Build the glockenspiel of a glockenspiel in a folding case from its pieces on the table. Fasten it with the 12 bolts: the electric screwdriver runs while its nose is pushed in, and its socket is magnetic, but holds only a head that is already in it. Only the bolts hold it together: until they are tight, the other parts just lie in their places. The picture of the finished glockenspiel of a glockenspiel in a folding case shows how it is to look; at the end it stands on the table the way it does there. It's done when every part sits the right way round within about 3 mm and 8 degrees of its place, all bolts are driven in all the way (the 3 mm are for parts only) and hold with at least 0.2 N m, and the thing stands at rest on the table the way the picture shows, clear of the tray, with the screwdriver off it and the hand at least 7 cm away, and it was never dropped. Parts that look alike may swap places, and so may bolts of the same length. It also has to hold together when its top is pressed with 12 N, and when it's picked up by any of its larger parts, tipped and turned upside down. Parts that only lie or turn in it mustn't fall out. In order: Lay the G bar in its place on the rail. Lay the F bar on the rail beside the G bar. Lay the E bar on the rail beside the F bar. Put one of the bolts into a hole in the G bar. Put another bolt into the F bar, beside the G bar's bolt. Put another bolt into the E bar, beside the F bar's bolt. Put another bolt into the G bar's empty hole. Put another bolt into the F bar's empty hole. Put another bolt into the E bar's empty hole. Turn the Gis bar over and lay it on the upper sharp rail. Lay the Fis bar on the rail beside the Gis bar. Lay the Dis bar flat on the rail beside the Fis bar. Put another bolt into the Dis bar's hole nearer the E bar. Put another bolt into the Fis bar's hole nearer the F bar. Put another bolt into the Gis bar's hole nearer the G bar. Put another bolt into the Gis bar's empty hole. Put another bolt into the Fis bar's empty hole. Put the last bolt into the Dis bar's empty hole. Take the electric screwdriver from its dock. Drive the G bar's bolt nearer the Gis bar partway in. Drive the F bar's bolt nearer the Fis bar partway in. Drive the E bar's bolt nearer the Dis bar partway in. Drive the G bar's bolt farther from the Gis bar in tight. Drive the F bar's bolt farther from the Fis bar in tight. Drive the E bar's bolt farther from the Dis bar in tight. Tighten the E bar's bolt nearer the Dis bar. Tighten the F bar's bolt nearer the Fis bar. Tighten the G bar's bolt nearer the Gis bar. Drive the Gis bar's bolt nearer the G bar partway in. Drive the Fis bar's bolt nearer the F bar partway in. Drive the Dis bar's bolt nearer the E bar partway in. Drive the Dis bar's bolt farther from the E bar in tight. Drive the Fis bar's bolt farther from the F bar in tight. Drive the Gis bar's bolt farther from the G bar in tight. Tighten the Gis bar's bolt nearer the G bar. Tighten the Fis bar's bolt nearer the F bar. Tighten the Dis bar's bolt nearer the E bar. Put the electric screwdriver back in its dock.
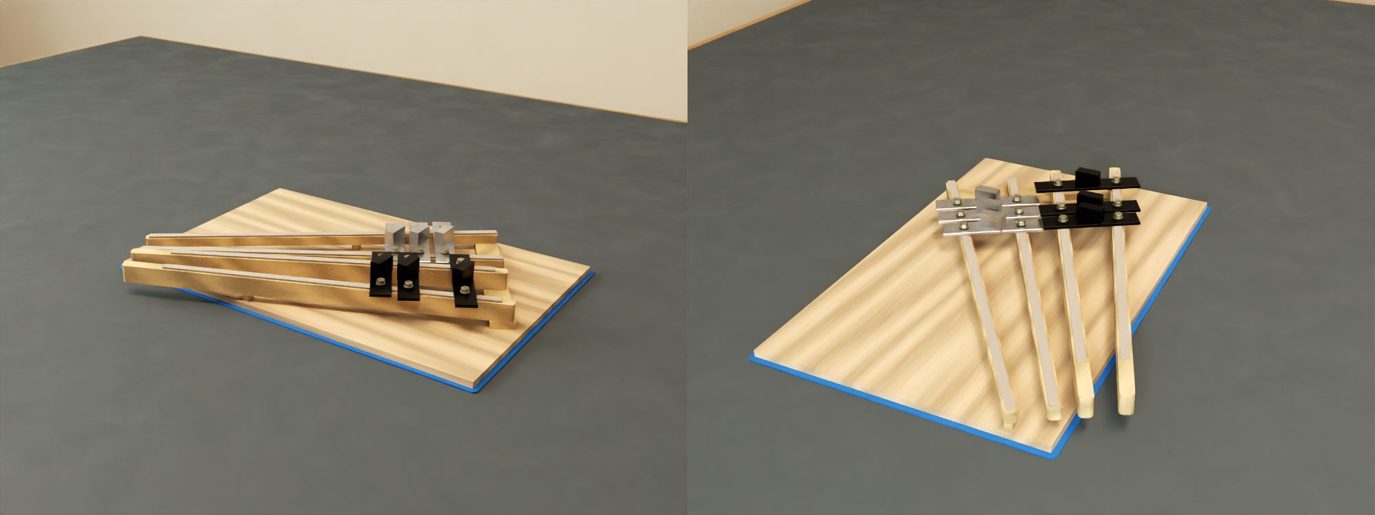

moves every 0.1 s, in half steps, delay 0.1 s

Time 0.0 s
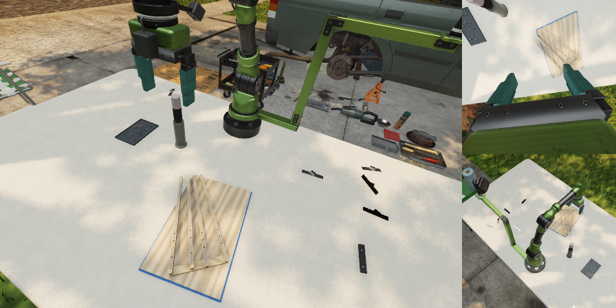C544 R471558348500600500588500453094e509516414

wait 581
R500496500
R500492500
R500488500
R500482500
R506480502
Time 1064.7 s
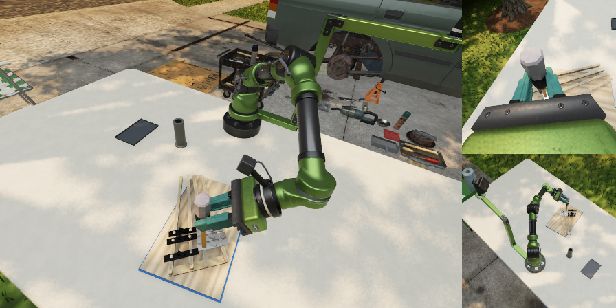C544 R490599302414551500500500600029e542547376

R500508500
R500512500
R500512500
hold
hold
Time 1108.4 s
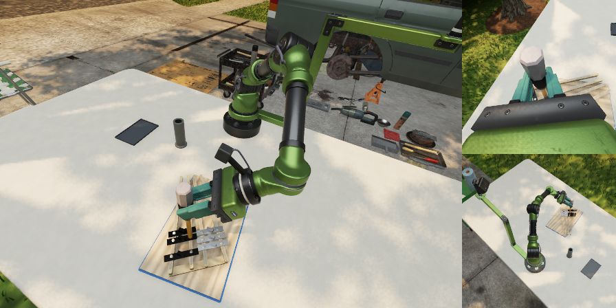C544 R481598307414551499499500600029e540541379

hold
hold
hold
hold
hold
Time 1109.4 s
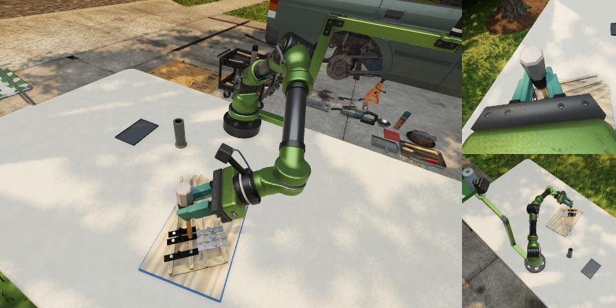C544 R481598307414551499499500600029e540541379

R500506500
hold
R500508500
hold
hold
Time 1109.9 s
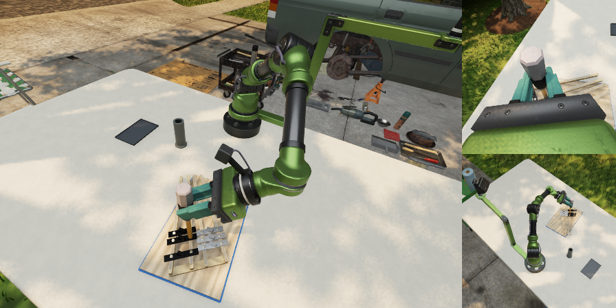C544 R481599307414551500500500600029e540542379

hold
hold
hold
hold
hold
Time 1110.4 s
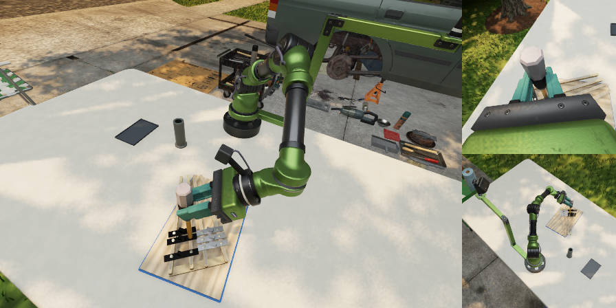C544 R481599307414551500500500600029e540542379

hold
hold
hold
hold
hold
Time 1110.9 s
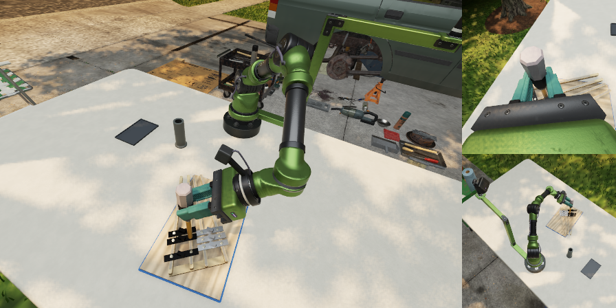C544 R481599307414551500500500600029e540542379

hold
hold
hold
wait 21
R500502500
R499498502
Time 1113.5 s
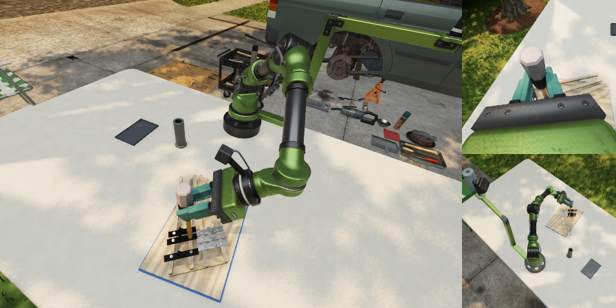C544 R481599307414551500500500600029e540542379

R500488500
R500476500
R503468492499500502500
R511472483496500505500
R515484474495500506500
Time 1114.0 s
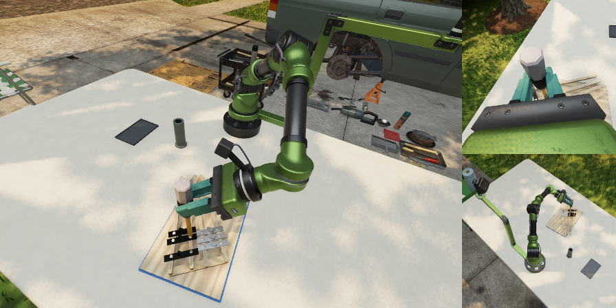C544 R481594306414551500500500600029e540541380

R517496468494500508500
R514506473495500506500
R510512485496500505500
R502514494
R500512497
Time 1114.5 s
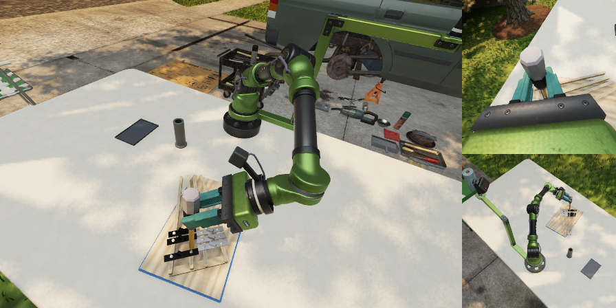C544 R485594300411546498500505600029e542547376

R500506500
hold
hold
hold
hold
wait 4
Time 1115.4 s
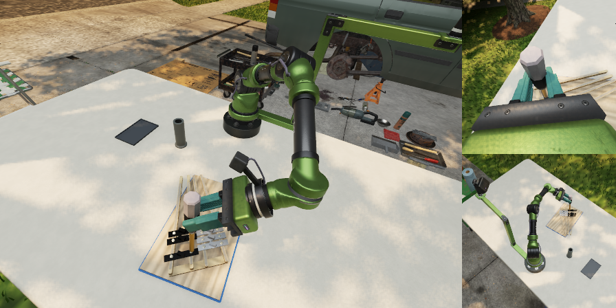C544 R485596300411546498500505600029e542548375

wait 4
R500500497
R500502497
R498504499
R500506500
R500508500
R500508500
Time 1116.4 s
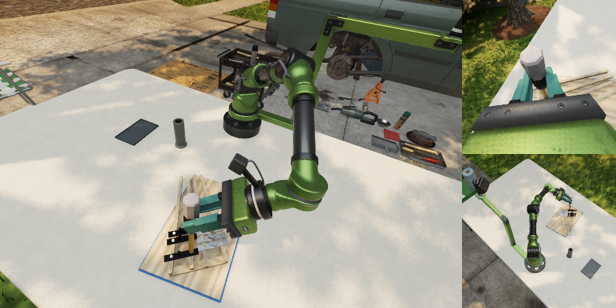C544 R485597299411546498500505600029e542548375

R500510500
R500514500
hold
R502510501
R502508501
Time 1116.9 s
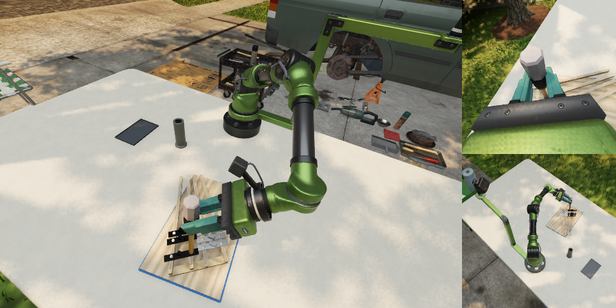C544 R485598299411546497500505600029e542549375

hold
hold
hold
hold
hold
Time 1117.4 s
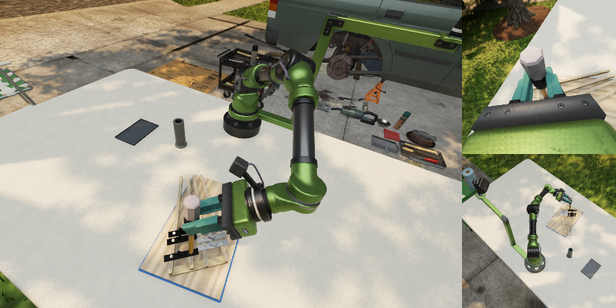C544 R485598299411545497500505600029e542549375

hold
hold
hold
hold
hold
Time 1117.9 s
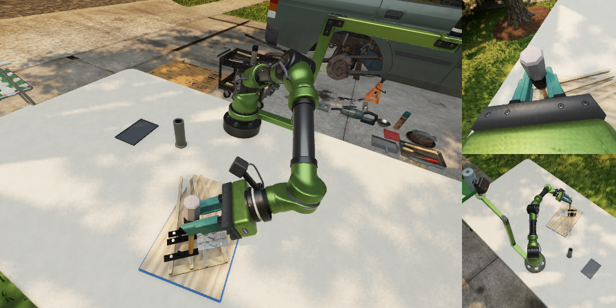C544 R485598299411545497500505600029e542549375

hold
R497508498504500495500
R494508495505500494500
R491508493506500492500
R492508494505500494500
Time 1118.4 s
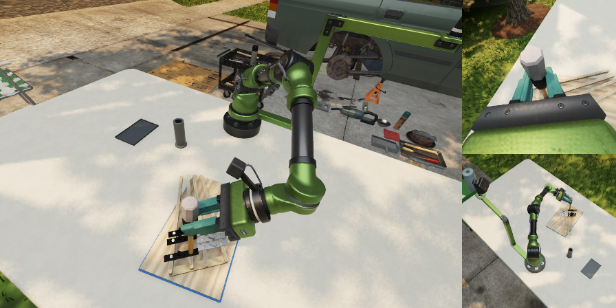C544 R484598298412547498500503600029e541550374

R494508495504500495500
R495508496502500497500
hold
R500508500
hold
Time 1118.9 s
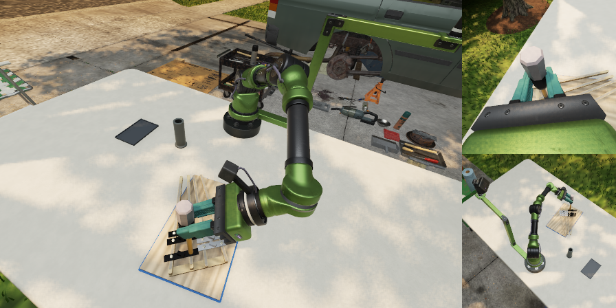C544 R483598297414551500500500600029e539551373

hold
hold
hold
hold
hold
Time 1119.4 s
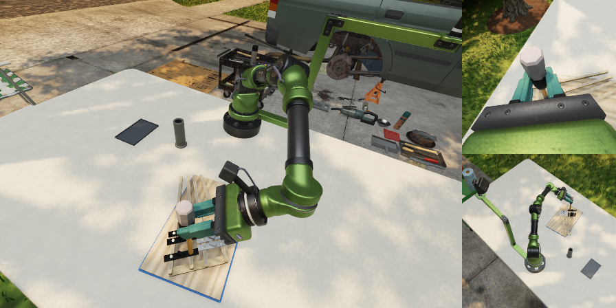C544 R483599297414550500500500600029e539551372

hold
hold
hold
hold
hold
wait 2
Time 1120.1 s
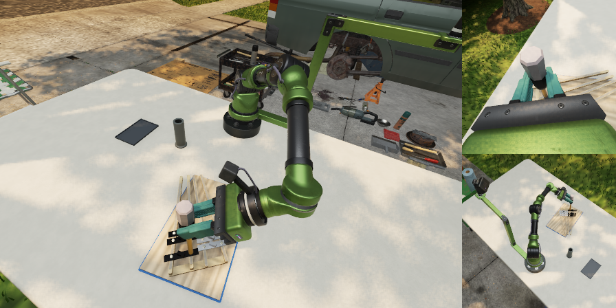C544 R483599297414550500500500600029e539551372

hold
R500508500
hold
hold
hold
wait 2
